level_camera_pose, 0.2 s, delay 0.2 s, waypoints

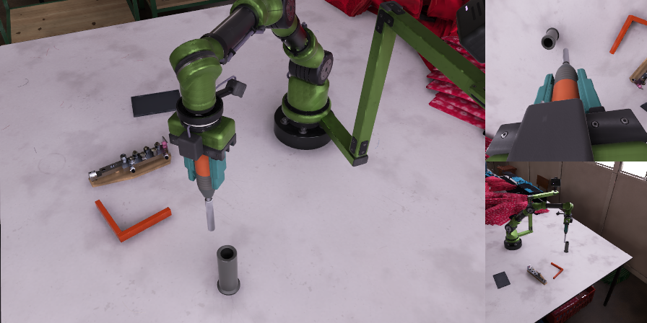R -66 569 546, 0 100 0, -89 0 45, 35. Camera 858, -1 70 71, 100 1 0
R483642387500600500411500545035

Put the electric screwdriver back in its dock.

R491645377500600499409500540000
